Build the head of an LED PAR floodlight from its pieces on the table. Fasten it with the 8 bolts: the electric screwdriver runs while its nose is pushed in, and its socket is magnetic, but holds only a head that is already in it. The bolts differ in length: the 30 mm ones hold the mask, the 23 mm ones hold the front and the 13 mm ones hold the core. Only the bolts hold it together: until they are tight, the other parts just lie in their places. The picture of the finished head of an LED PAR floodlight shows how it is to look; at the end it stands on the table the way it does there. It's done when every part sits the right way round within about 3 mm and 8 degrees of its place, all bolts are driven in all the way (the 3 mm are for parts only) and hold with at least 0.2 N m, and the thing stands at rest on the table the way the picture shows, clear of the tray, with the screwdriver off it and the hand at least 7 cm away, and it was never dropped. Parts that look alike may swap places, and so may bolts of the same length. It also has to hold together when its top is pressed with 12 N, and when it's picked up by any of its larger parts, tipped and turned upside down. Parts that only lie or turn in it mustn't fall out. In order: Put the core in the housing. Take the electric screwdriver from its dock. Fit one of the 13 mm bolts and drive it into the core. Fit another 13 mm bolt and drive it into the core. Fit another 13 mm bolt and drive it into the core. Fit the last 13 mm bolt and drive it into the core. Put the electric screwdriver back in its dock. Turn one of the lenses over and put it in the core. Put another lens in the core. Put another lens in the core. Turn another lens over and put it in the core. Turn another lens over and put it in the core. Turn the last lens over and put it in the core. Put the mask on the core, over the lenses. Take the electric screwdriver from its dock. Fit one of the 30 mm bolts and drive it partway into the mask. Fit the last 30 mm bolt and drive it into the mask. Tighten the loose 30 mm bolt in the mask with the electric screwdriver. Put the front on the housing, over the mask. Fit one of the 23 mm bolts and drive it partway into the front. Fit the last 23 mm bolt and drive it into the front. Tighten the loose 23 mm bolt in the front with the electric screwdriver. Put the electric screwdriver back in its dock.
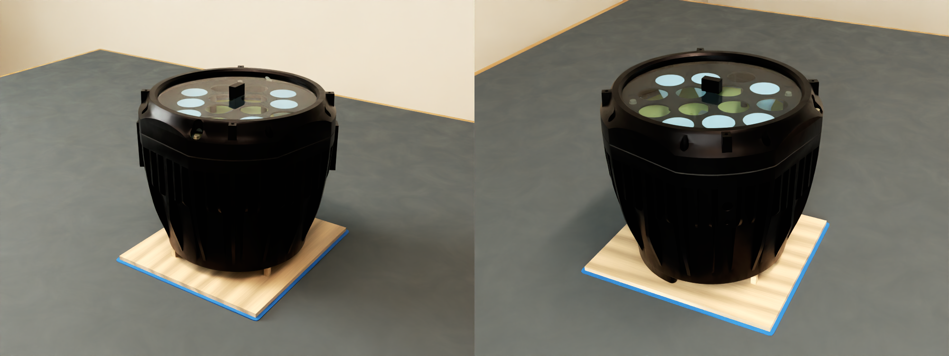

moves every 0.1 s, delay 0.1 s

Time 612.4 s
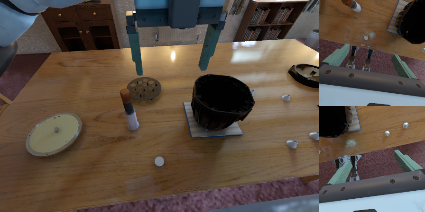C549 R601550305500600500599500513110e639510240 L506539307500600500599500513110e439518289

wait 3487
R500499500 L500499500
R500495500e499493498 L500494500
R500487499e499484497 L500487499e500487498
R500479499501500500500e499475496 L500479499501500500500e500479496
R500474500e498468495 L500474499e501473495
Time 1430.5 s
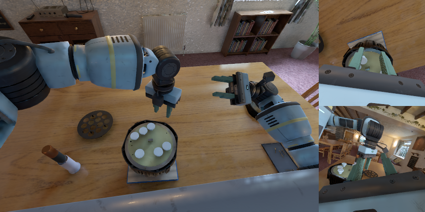C549 R546576340404474487501451587046e611602271 L503606333500600500587500451042e435537300

hold
hold
hold
hold
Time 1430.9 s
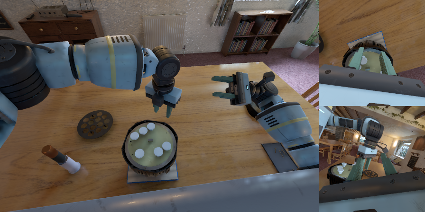C549 R546577339404474487501451587046e611602271 L503606333500600500587500451042e435536299

hold
hold
hold
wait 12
L497500500500499500530
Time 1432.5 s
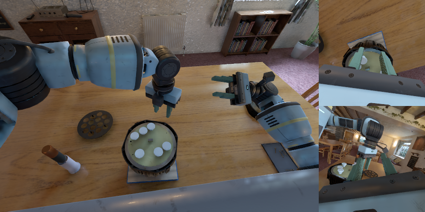C549 R546576339404474487501451587046e611602271 L503606333500600500587500451042e435536299

L491499501500496500500
L482500504500493500500
L473501506500490500500
L465501506500486500500
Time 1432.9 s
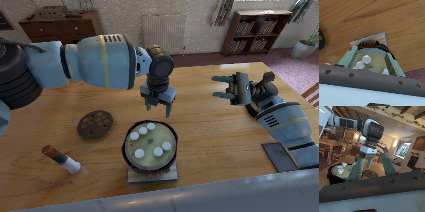C549 R546576339404474487502451587046e611602271 L497606334500600500591500458072e431536299

L457500507500482500500e466495494
L452499508500480500500
L451498508500479500500
L450500508500479500500e465497488
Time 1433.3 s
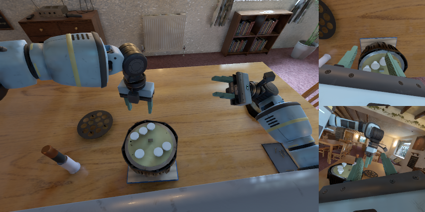C549 R546576339404474487502451587046e611602271 L478606337500600500599500484072e417535296

L450503508500479500500
L452507508500479500500
L454514509499479500500
L456520510500479500500e480508491
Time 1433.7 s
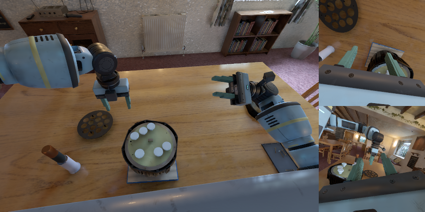C549 R546576339404474487501451587046e611602271 L456608340500600500599500517072e402535291

L459525510500479500500
L462530510500480500500
L463534510500479501500
L464536509500479501500
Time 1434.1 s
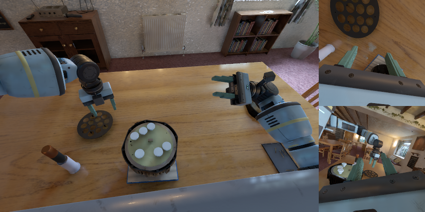C549 R546576339404474487501451587046e611602271 L438620345501600500588500547072e394540287

L465538507500479500500e494518495
L465538505501480500500
L465538505501480500500
L468536505500481500500
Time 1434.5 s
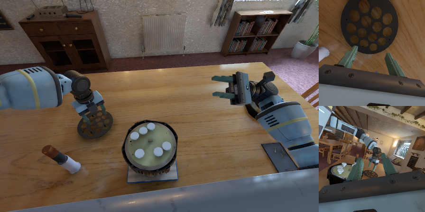C549 R546577340404474487502451587046e611602271 L423637348500600500569500572072e391549285

L473528506500484500500
L481520505501488500500
L487514502501492501500
L492509501500496501500
